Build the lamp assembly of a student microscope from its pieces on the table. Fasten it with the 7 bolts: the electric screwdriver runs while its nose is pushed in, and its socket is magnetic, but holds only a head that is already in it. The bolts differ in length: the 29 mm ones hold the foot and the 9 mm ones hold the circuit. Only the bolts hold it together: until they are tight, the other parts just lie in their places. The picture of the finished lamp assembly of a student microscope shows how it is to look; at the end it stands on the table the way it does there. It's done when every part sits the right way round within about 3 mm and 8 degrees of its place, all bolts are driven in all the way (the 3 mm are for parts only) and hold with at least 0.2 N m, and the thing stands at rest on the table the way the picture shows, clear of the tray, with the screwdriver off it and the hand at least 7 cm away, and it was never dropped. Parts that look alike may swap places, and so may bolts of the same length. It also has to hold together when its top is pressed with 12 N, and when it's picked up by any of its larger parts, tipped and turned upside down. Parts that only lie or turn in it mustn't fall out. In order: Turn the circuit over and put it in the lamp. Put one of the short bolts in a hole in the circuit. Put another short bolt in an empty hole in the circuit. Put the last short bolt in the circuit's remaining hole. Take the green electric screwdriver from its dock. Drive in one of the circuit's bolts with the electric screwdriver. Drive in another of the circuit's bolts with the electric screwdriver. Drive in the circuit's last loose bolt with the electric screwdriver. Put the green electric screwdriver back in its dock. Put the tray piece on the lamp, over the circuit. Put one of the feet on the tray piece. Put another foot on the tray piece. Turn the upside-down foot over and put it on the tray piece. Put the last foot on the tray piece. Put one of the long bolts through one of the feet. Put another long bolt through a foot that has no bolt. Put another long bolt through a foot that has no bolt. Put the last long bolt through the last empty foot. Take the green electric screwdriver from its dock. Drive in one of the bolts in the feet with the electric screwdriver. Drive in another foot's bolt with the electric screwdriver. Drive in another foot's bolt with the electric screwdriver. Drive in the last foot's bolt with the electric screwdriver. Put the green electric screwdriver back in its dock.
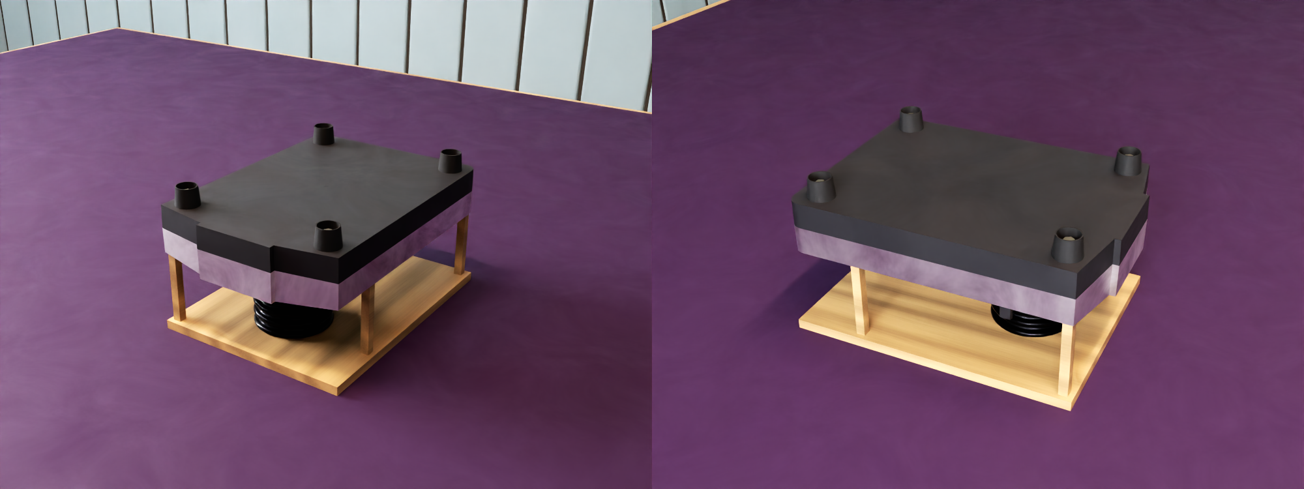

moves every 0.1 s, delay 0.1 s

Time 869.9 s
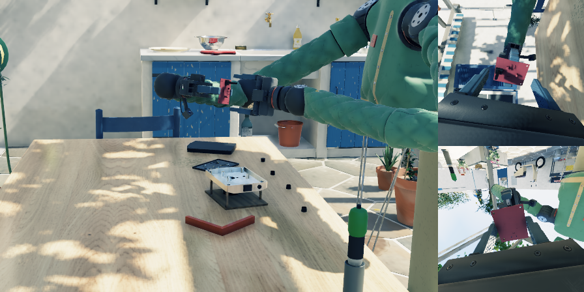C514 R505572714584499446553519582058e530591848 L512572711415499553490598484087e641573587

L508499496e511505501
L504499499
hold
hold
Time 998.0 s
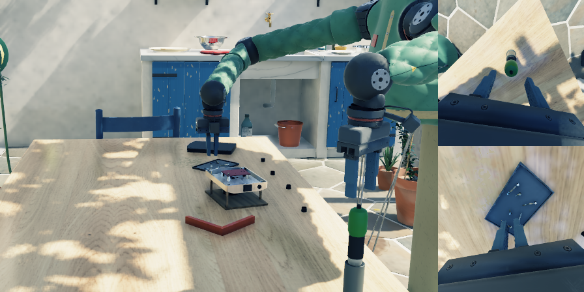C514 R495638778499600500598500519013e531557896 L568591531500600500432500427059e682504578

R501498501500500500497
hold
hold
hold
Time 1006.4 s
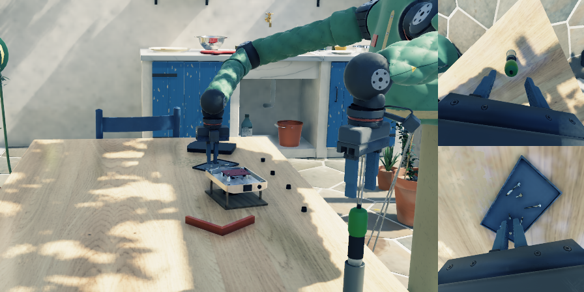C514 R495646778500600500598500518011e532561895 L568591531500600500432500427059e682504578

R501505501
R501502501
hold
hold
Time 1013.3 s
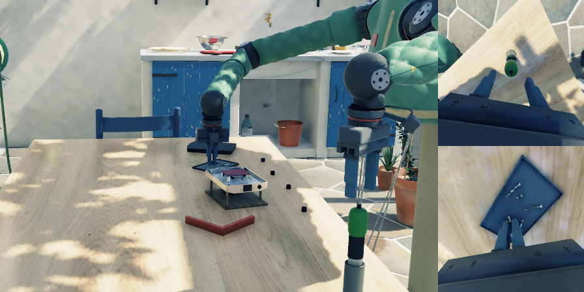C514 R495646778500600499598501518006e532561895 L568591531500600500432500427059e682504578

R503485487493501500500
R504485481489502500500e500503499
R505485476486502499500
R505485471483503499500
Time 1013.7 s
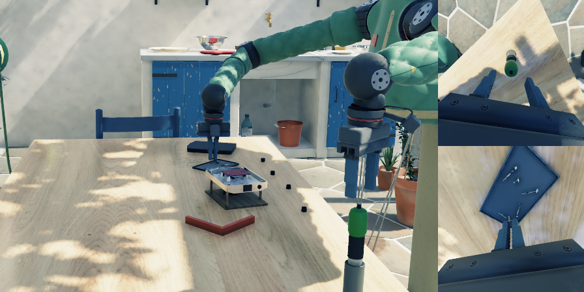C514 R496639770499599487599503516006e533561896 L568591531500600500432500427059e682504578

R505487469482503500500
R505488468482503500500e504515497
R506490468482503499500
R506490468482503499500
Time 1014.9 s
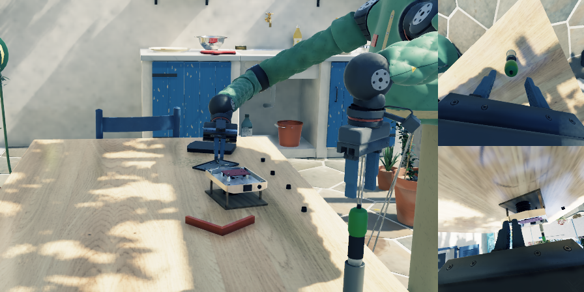C514 R501628728497559420600505500006e542584893 L568591531500600500432500427059e682504578

R506495471482502498500
R506496471482502498500
R506497473483501498500
R505497477486501499500
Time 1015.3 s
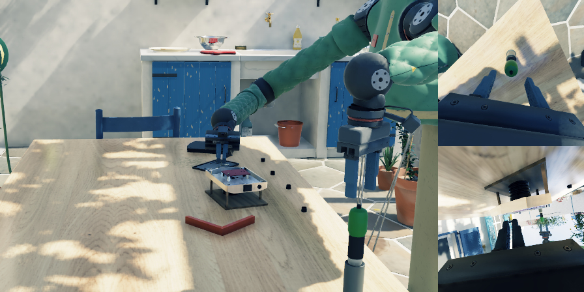C514 R503626714496536407600502497006e546597886 L568591531500600500432500427059e682505578

R504498484489501499500e512524481
R502498490493501499500
hold
R501499499499500500500
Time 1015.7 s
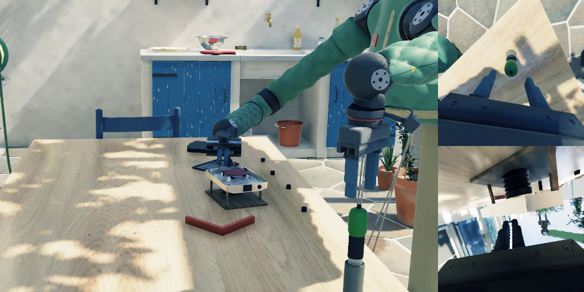C514 R504626707496523403600500496006e551606879 L568591531500600500432500427059e682504578

R501499501
hold
hold
hold
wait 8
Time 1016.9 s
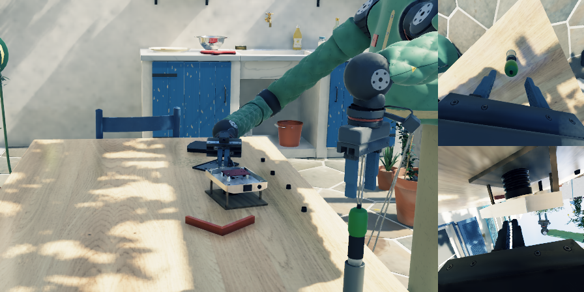C514 R504626707496523403600500496006e552607879 L568591531500600500432500427059e682504578

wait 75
R501500501
R501501501
R501503501500500501500
R502503501
R502503501
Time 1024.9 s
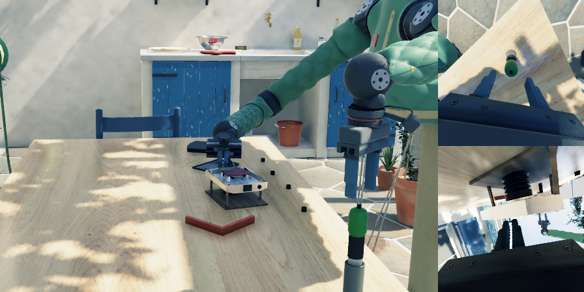C514 R504627707496523403600501496006e552608878 L568591531500600500432500427059e682504578

R501502501
hold
R501500500501500500500
hold
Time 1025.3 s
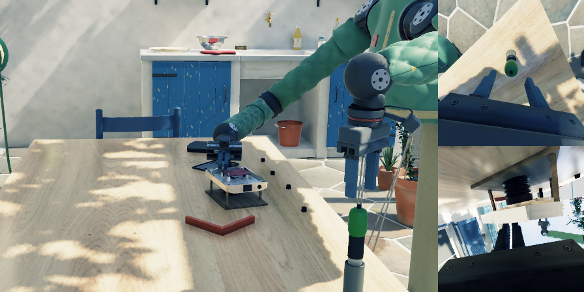C514 R504629707496523403600501496006e553609878 L568591531500600500432500427059e682504578

hold
hold
hold
hold
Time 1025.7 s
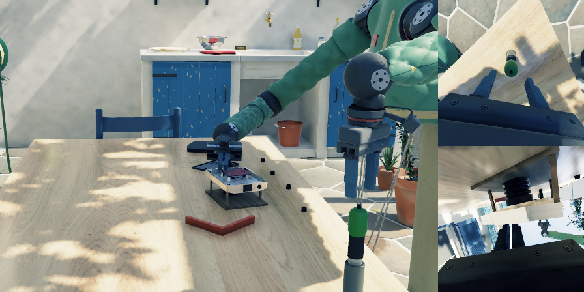C514 R504629707496524403600501496006e553608878 L568591531500600500432500427059e682504578

hold
hold
hold
hold
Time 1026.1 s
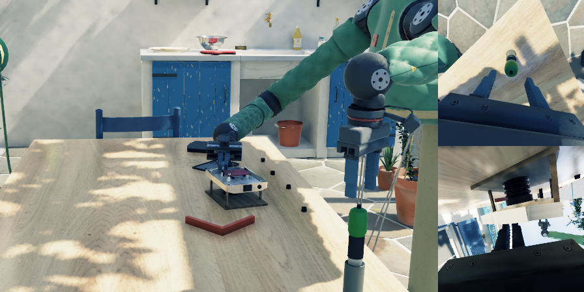C514 R504629707496524403600501496006e553608878 L568591531500600500432500427059e682504578

hold
hold
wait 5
R501498501500500500514
R501498501500500500507
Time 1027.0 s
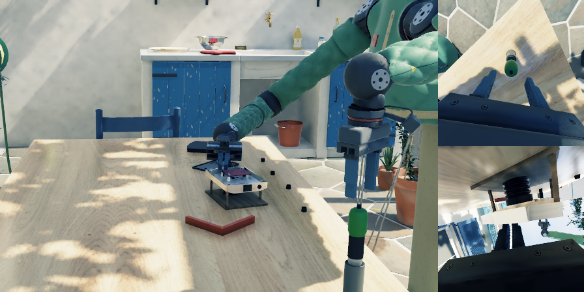C514 R504629707496524403600501496006e553608878 L568591531500600500432500427059e682504578

hold
hold
hold
hold
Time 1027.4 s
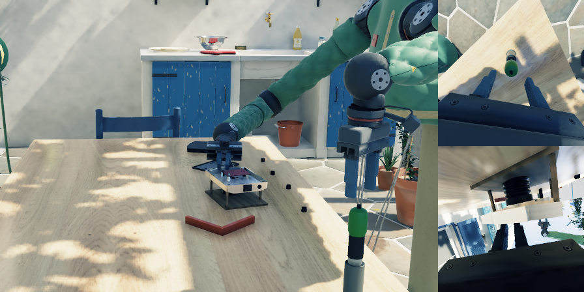C514 R504629707496524403600501496013e552608878 L568591531500600500432500427059e682504578

hold
R501498502
R501496503
R501493504
R501490505
R501488506
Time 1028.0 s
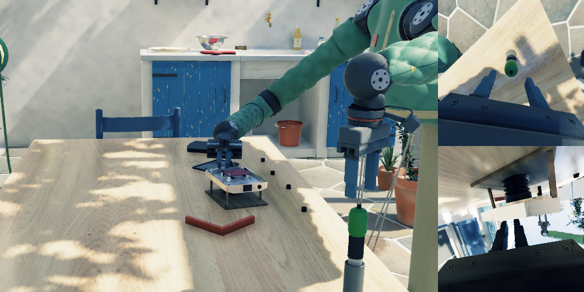C514 R504627708496524403600501496013e552607879 L568591531500600500432500427059e682504578

R501487507
R501489506
R500491504
R500494503
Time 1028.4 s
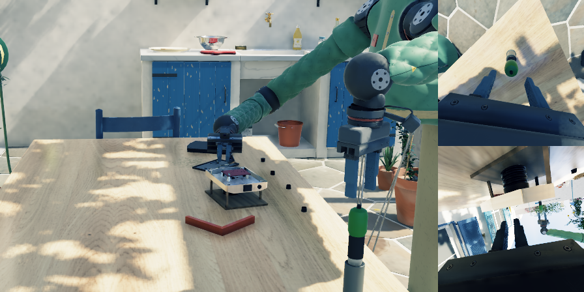C514 R504623710496524403600501496013e551605882 L568591531500600500432500427059e682504578

hold
R501498501
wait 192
R501498503501500501500
R500497506502500501500
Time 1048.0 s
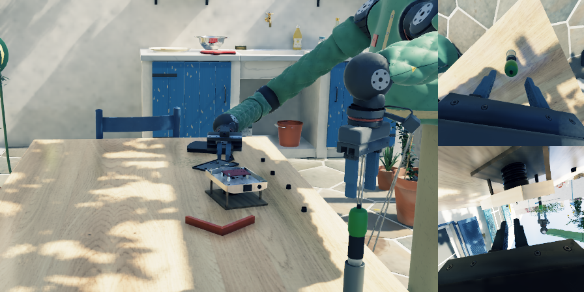C514 R504622711496524403600501496013e551604882 L568591531500600500432500427059e682504578

R500494512505499502500
R501493519509498503504
R499493526513497505500
R499493529515497505500e483465515
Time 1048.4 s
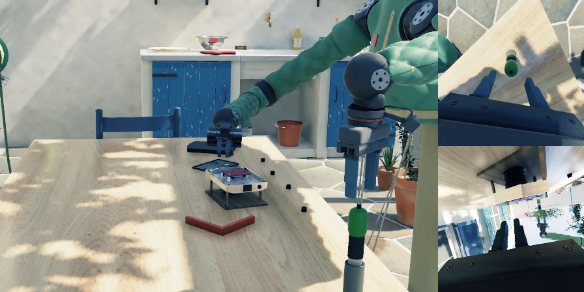C514 R504621716496532405600504497017e548597887 L568591531500600500432500427059e682504578

R498494531516497505500
R498496532516497506500
R498498533516496506500
R499501533516496505500e491473510
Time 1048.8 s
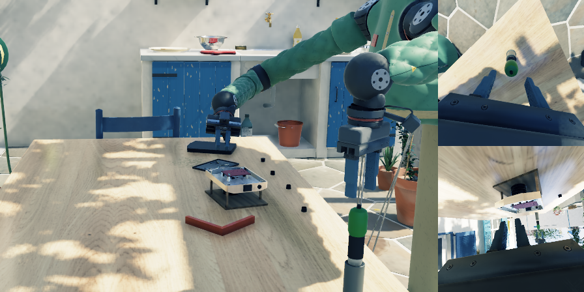C514 R503619728497552415599512503017e543583896 L568591531500600500432500427059e682504578

R499502532516496504500
R498503533516496504500
R499504533516495504500
R499504533516494504500e492477504
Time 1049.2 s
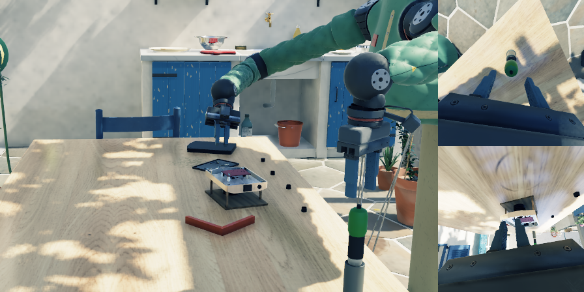C514 R503620743497571430598516512017e541572902 L568591531500600500432500427059e682504578

R499504532516494503500
R498506533516495503500
R498507534516495503500
R498508534516494502500
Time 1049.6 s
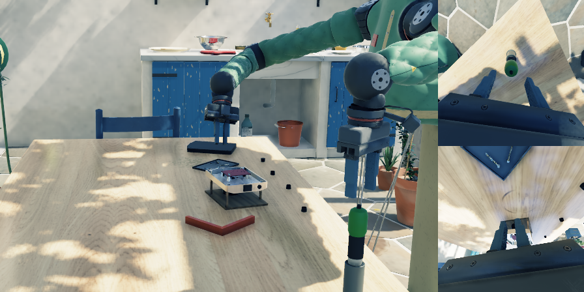C514 R502623757498586449596516524017e539562906 L568591531500600500432500427059e682504578

R498509534516494502500e493485498
R499511534516494502500
R498513534516494502500
R498515533516494501500
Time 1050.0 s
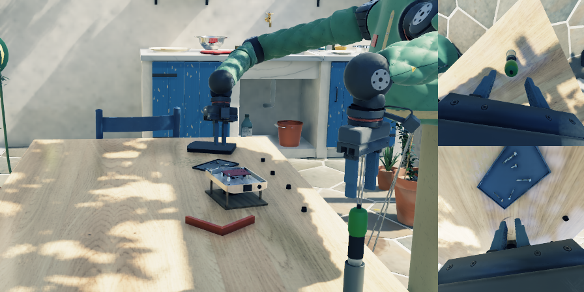C514 R502627772500596471592512536017e538556908 L568591531500600500432500427059e682505578

R499516532515494501500e494492494
R499515529513495501500
R499511523510496501500
R500508515507497500500
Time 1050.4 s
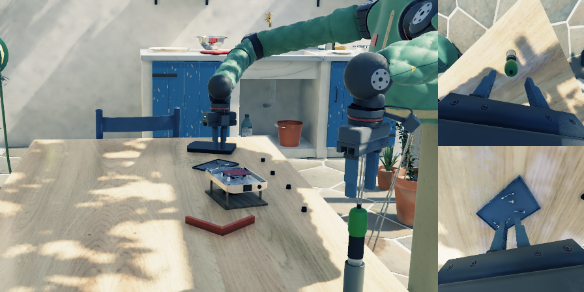C514 R501635785500600492589504546017e538553908 L568591531500600500432500427059e682504578

R500503508504499500500
hold
hold
hold
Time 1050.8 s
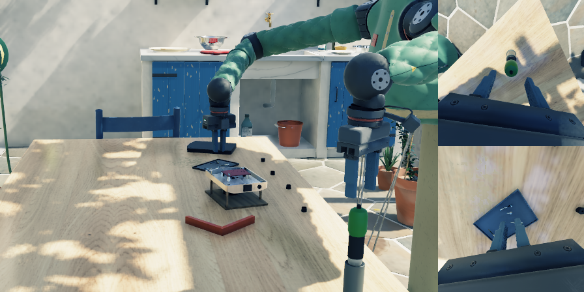C514 R501637789500600499588500548017e537552907 L568591531500600500432500427059e682504578

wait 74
R501501501
R500503500
R500506500500501501500
R500509500500503501500
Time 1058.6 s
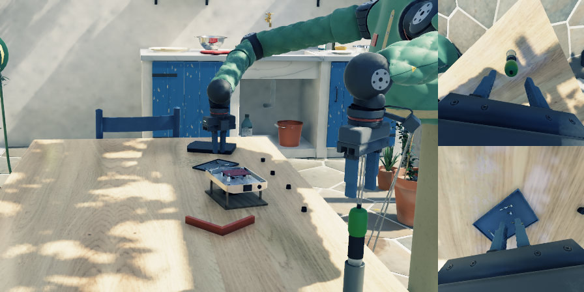C514 R501638789500600499588500548017e537553907 L568591531500600500432500427059e682504578

R500512500500503500500
R500514500500503500500
R501513500500503500500e497507492
R501511501500503500500
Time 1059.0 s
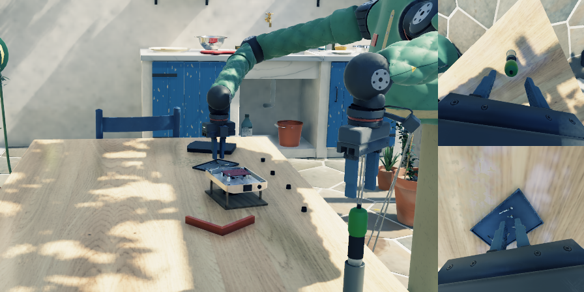C514 R500644789500600500590500544017e537556906 L568591531500600500432500427059e682504578

R500508501
R500506500
R500503500
R501501501
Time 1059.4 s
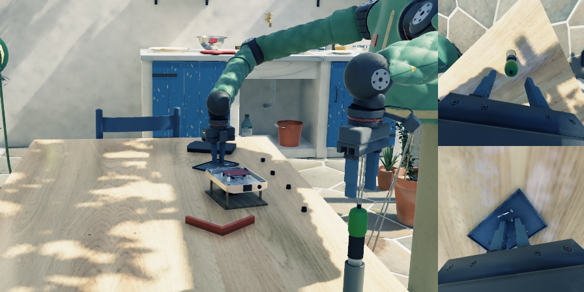C514 R500648788500600500591500542017e537558905 L568591531500600500432500427059e682504578

hold
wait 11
R501499501500500500497
R501499501500500500508
hold
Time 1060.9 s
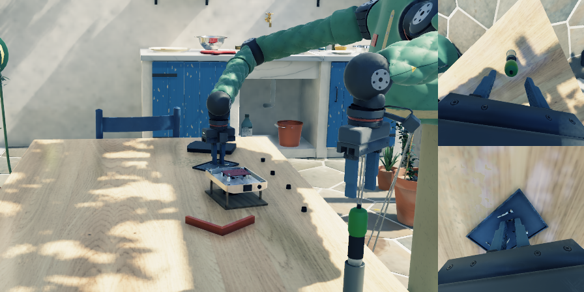C514 R500649789500600500591500542017e537558905 L568591531500600500432500427059e682504578

R500499501500500501497
hold
hold
hold
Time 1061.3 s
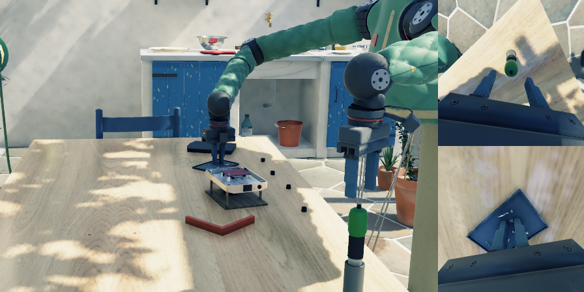C514 R500649789499600500591501542014e537558905 L568591531500600500432500427059e682504578

R501499501500500500497
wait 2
R501499501499500500496
R501499501499500500508
hold
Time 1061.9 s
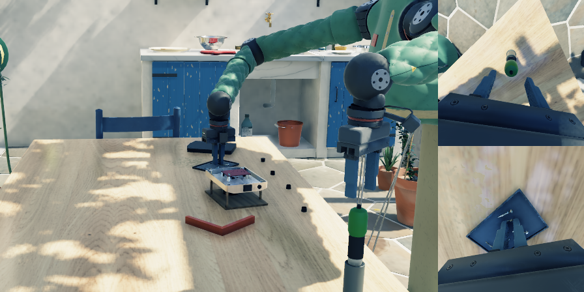C514 R500649789499600499591501542011e537558905 L568591531500600500432500427059e682504578

hold
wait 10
R500498501
R501497501
R501495501
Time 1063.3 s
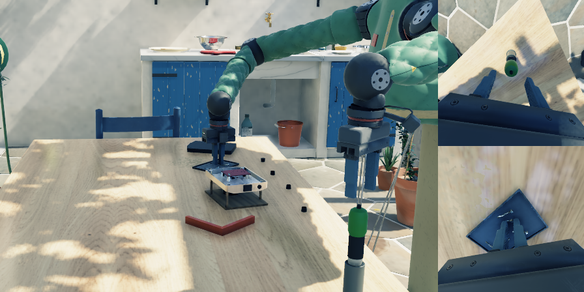C514 R500649789499600499591501542012e537558905 L568591531500600500432500427059e682504578

R501493501
R500492500500499500500
R500492499500496500500
R499494498500491500500
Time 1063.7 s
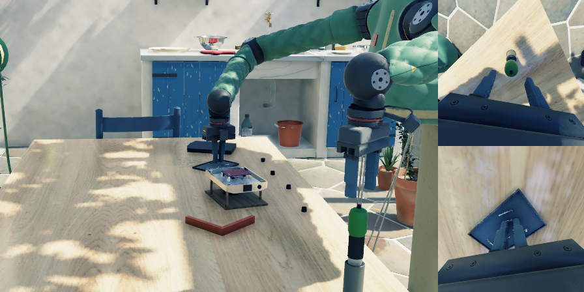C514 R500646789499600499591501542012e537557905 L568591531500600500432500427059e682504578

R499496497500486500500e492495491
R499498497500484500500
R498499496500483500500
R498499496500482500500
